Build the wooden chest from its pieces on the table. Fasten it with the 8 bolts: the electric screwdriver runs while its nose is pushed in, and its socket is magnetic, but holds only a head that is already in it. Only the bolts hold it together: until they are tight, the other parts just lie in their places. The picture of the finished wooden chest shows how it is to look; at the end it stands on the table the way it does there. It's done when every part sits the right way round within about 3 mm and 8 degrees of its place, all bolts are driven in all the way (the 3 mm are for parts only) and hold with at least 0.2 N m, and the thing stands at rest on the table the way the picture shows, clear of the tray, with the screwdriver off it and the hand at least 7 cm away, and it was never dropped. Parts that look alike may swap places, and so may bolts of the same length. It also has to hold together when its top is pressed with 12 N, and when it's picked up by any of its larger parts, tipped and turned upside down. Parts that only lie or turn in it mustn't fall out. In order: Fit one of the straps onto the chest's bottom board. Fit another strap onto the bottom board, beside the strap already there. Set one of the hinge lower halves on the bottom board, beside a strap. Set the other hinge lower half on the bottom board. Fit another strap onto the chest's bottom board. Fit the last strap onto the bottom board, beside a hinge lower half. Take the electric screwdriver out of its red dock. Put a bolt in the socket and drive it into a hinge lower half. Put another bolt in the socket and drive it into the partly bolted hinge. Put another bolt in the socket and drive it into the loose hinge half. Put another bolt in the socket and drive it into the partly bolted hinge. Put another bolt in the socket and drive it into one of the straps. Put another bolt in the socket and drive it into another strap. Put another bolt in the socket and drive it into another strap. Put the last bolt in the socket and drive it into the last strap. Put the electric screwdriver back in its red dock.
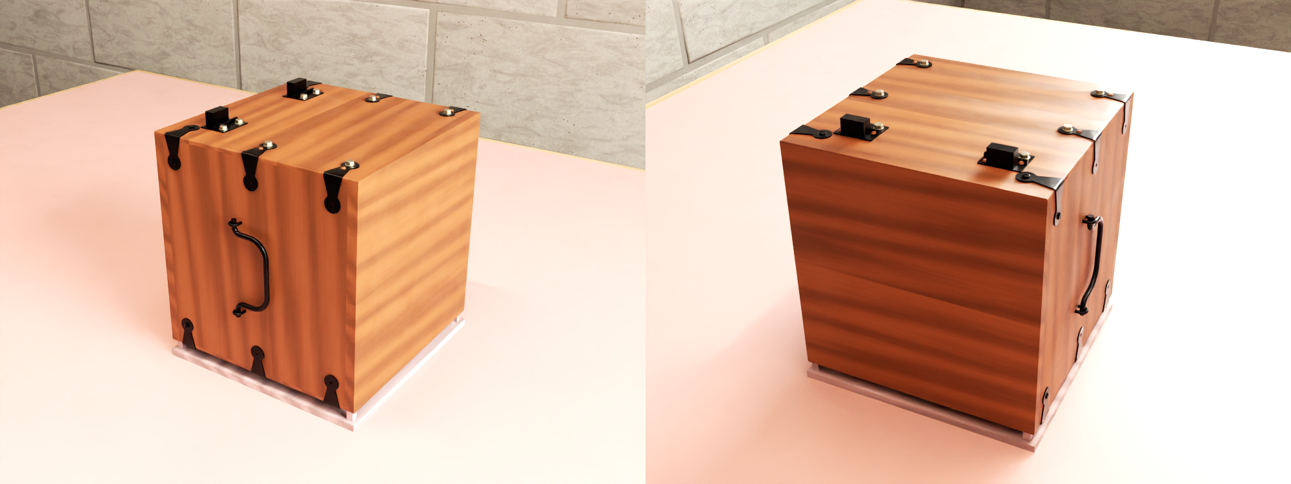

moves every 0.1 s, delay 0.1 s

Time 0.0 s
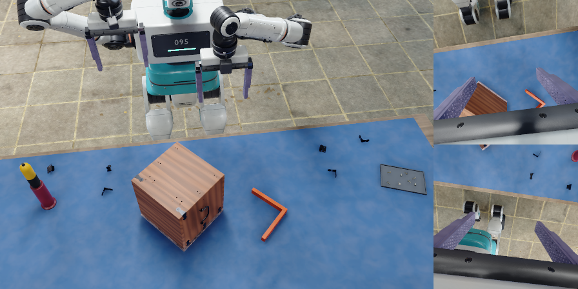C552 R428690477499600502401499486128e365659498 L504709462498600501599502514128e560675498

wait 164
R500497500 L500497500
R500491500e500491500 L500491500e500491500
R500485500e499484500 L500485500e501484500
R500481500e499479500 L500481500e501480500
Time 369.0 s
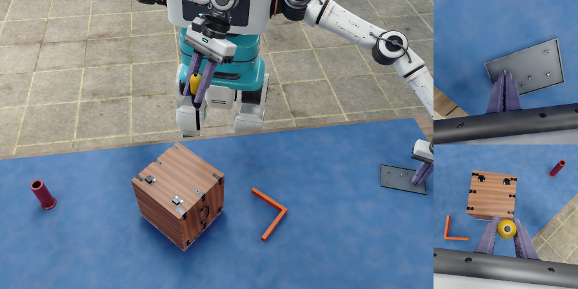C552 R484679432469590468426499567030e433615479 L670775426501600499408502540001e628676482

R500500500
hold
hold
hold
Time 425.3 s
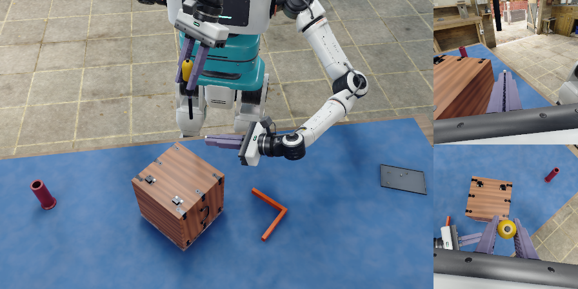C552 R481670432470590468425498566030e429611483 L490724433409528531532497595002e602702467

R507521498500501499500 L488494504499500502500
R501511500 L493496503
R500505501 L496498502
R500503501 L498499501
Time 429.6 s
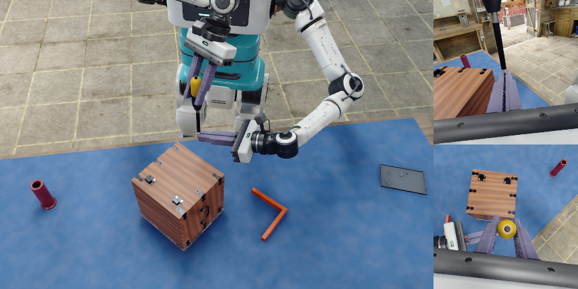C552 R484681431470590468426499567030e433616478 L486721434409526532533499595002e599703466

R500502500
R500502500
R501501501500496500500
R502500500500489500500 L500499500
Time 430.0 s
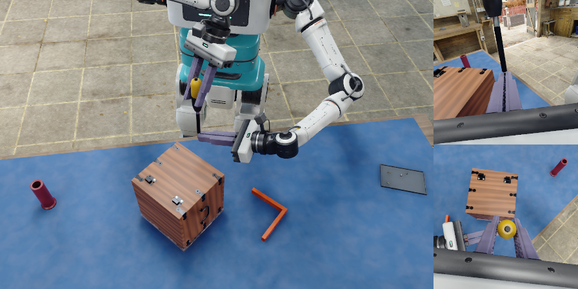C552 R484682431470590468425499566030e433616478 L486721434409526532533499595002e599703466

R502500499500484500500e487499503
R502500499501482500500
R501500499501482500500
R501500499501483500500
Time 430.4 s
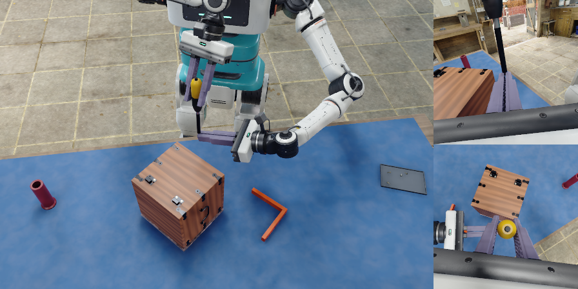C552 R485682431479590461411499546030e428616479 L486721434409526532533500595002e599703466

R502499499501482500500
R503499500500482501500
R503499501500482501500
R503500501501483500500
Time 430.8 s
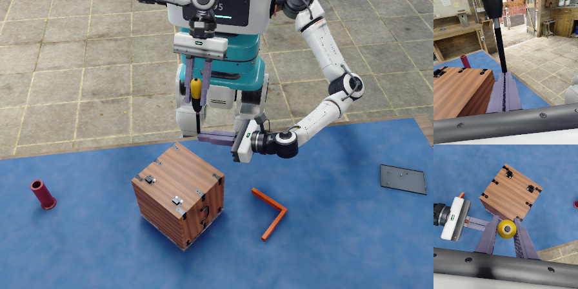C552 R485682431490589457402499520030e420618480 L485721434409526532533500595001e599703466

R502500501501483500500
R501500501501482500500
R501500501501482500500e483507505
R501500500501482501500
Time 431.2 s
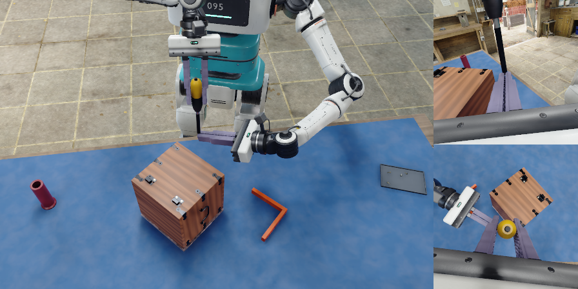C552 R486682431503589455400499492030e412622481 L486721434409526532533500594001e599703466

R502499500501482501500
R503499501501483501500
R502499502500483501500
R502499503500482501500
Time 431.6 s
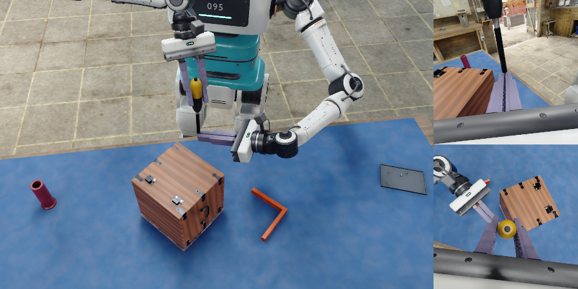C552 R487682431514590458406499466030e406626482 L485721434409526532533500595001e599703466

R501500502501482500500
R501500502501482501500
R501499501501488501500
R499500500501501501500
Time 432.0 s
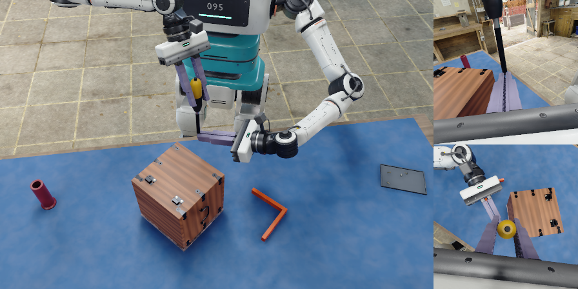C552 R488682431525590463419499442030e400632483 L485721434409526532533499595002e599703466

R499500500500509501500
R499500500500510501500
R499500500501508501500e505492501
R499500500
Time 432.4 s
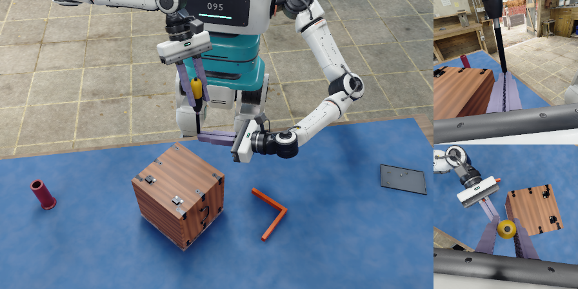C552 R488682431521590461413499451030e402630482 L486721434409526532533499594002e599703466

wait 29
L500500500500500500514
L500500500500500500508
hold
R500500500500500500500
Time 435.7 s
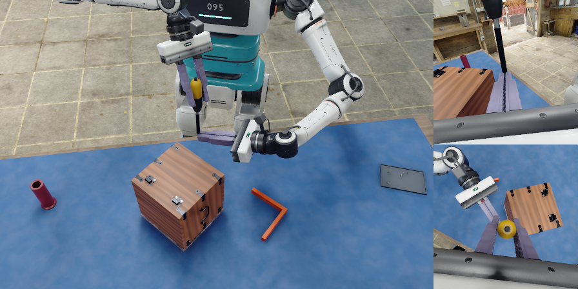C552 R487682431520590461412499452030e402629483 L485721434409526532533499594002e599703466

hold
R500499500
hold
hold
hold
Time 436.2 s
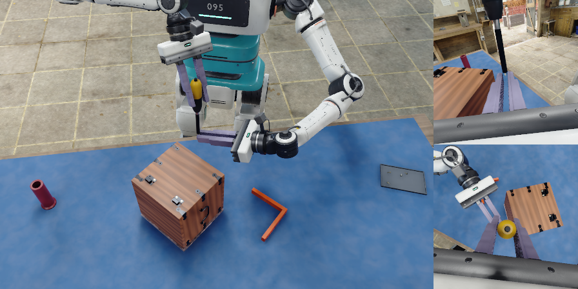C552 R487683431520590461412499452030e402629483 L485721434409526532533500595009e599703466

hold
hold
hold
hold
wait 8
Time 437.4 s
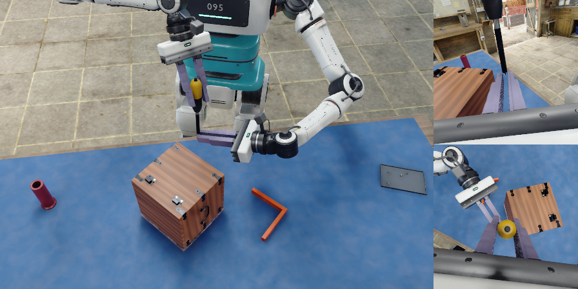C552 R487683431520590461412499452030e402629483 L485721434409526532533499594009e599703466

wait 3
R500497500 L502501499
R499494500 L505503498
R495485495500504500500 L512506496
R488475488501509500500 L520509494502499498505
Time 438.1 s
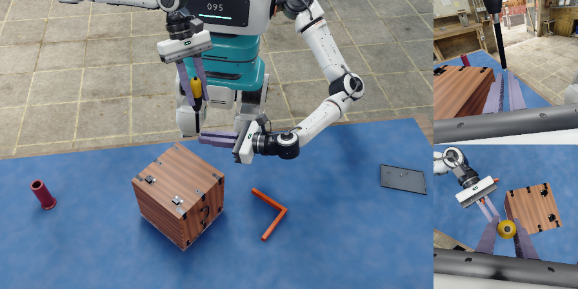C552 R487681431520590461412499453030e402629483 L487722433409526532533499594009e600703466

R480475481503516501500 L531512495507497493500e516489506
R473481475503523501500 L541514497514495488500
R469487471502526501500 L546514498519492484500
R467493468501528501500 L548515500521490481497
